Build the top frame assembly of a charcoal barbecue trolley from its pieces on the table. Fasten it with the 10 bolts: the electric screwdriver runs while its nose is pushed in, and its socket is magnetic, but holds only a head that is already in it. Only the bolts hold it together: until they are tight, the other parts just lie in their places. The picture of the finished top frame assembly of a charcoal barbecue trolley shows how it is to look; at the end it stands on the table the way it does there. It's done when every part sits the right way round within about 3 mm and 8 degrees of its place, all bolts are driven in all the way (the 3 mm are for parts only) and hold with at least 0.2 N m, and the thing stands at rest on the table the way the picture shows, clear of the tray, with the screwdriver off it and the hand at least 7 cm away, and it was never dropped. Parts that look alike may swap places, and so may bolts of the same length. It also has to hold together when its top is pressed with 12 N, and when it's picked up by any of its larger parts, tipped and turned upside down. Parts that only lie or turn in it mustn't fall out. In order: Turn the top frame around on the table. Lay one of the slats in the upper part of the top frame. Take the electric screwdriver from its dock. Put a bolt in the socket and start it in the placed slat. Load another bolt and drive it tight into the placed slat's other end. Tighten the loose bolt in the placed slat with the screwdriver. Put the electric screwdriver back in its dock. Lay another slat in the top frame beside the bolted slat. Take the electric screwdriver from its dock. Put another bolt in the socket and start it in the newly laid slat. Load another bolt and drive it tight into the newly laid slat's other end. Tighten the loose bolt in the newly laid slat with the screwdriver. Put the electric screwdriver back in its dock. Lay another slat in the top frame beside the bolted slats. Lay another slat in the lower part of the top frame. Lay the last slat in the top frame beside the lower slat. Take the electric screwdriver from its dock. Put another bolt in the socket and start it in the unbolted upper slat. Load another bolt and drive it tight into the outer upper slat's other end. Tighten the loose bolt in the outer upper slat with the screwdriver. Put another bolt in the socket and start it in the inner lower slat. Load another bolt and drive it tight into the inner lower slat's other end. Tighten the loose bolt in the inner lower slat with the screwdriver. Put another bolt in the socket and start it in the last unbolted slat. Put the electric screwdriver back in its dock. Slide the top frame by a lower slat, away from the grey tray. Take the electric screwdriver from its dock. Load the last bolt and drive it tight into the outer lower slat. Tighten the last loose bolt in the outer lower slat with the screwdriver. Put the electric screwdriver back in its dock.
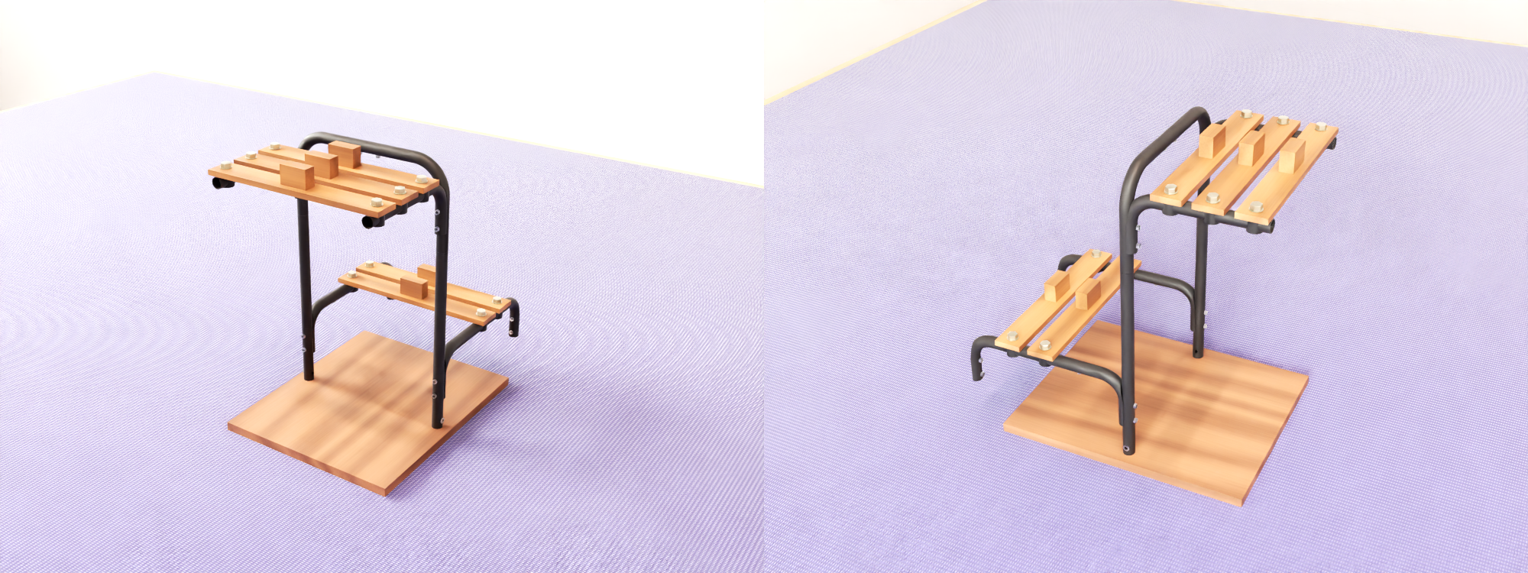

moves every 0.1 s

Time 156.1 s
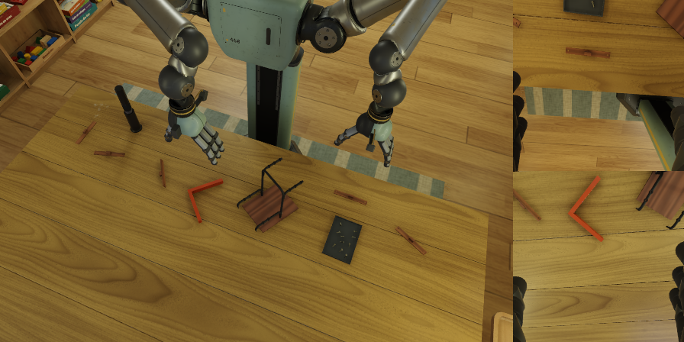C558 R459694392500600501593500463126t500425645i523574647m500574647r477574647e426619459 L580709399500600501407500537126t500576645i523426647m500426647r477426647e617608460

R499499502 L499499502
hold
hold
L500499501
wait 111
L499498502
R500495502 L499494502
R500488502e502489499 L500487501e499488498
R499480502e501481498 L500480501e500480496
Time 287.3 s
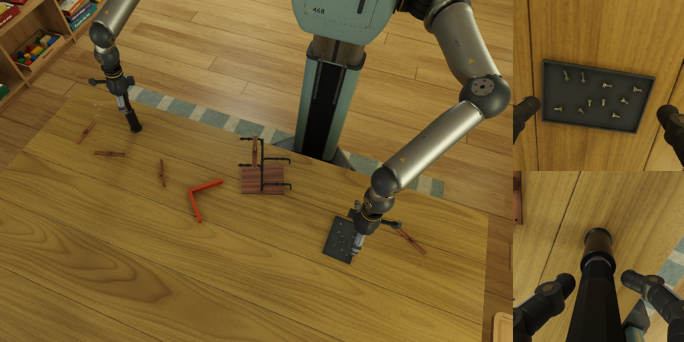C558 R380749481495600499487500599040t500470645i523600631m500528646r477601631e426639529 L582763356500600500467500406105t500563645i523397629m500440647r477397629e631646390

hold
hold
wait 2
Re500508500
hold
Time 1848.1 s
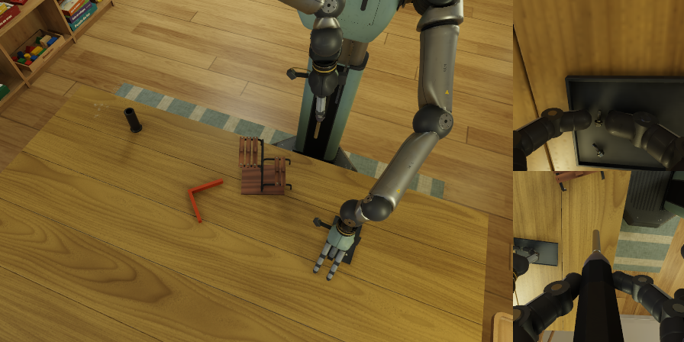C558 R548689421510599500519498598022t500478644i523577645m500518645r477578645e477597453 L566783350494599490551512585010t500514629i523398629m500487631r477398630e622685405

L500502501
L500503501
hold
Lt500501501
hold
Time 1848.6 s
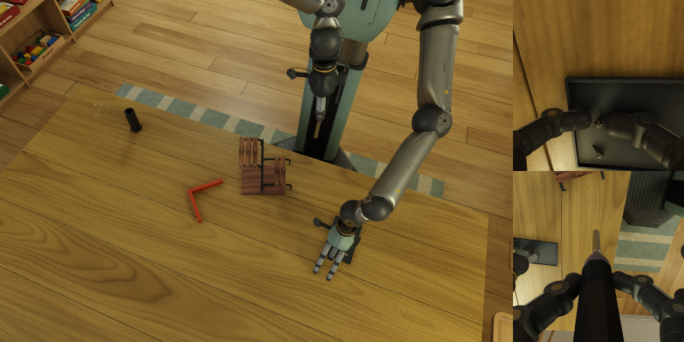C558 R548689421510599500519498598022t500478644i523577645m500518645r477578645e477597453 L566783350494599490551512585009t500513627i523398629m500487631r477398630e621685405

Lt500502502
hold
L501502502t500502503
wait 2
Lt500503504e500505502
hold
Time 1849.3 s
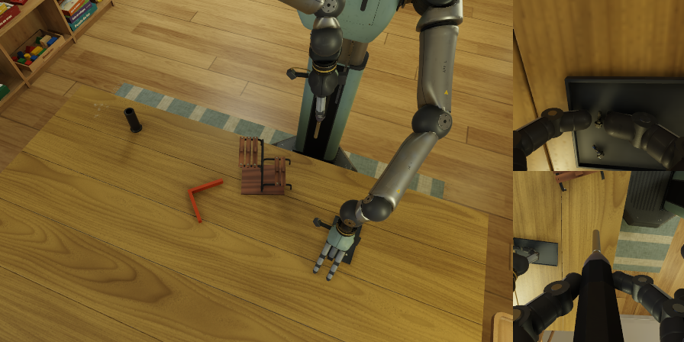C558 R548689421510599500519498598022t500478644i523577645m500518645r477578645e477597453 L566783350494599490551512585009t500513628i523398629m500487631r477398630e622686405

hold
Lt500504504
Lt500502502r500499499
L501503501t500499500i500501501m500504498r500501500
L501504501t500498499i500505504m500505497r500503503
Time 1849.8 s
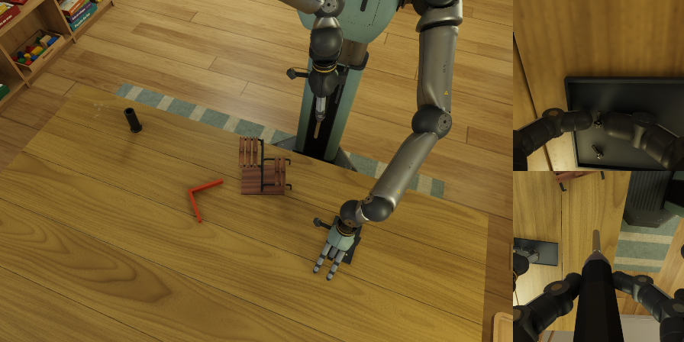C558 R548689421510599500519498598022t500478644i523577645m500518645r477578645e477597453 L566783350494599490551512585006t500513627i523398630m500489630r477401632e622687405

Li500506505m500505498r500505504
L500504501i500506505m500504499r500505504
L500504501t500499501i500506505r500505504
L500504501499500501500i500507505r500506504
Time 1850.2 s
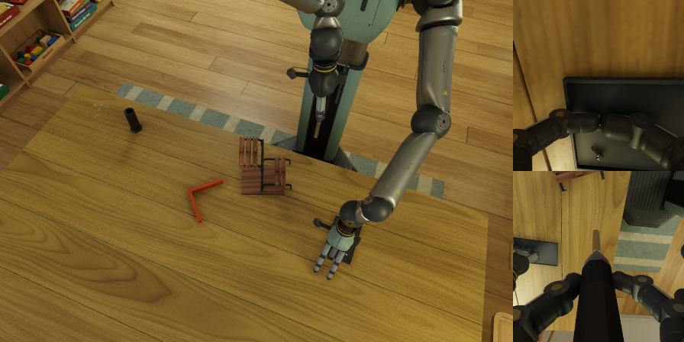C558 R548689421510599500519498598022t500478644i523577645m500518645r477578645e477597453 L566784350494599490551512585000t500511626i523406636m500493628r477406637e621687405

Lt500498502i500507504m500502500r500504503
Li500507504r500503502
L500499500500500500500i500507504r500503502
Lt500498501i500506503m500502499r500501501
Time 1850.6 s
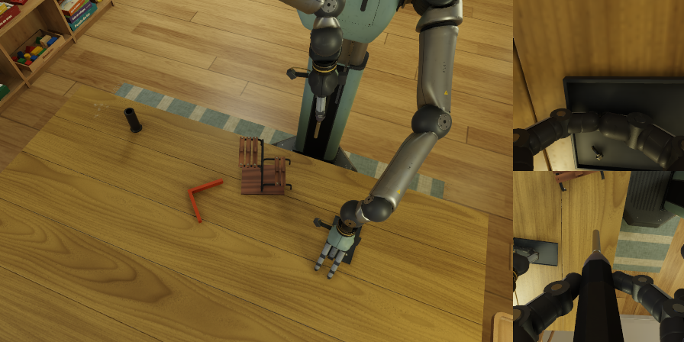C558 R548689421510599500519498598022t500478644i523577645m500518645r477578645e477597453 L566784349494599490551512585000t500509627i523415641m500494629r477411640e622687405

Li500506503m500503499r500502501
L500500502i500504502r500501500
Li500503502r500501500
Lr500503501
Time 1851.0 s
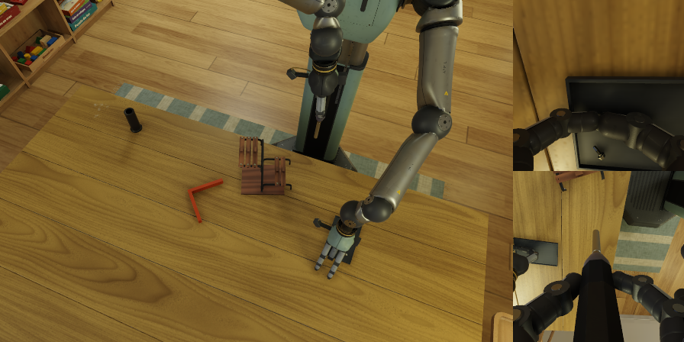C558 R548689421510599500519498598022t500478644i523577645m500518645r477578645e477597453 L566784349493599490551512585000t500509627i523418643m500493629r477413640e622687405

Lm500504498r500505503
Lr500506503
hold
L500502502
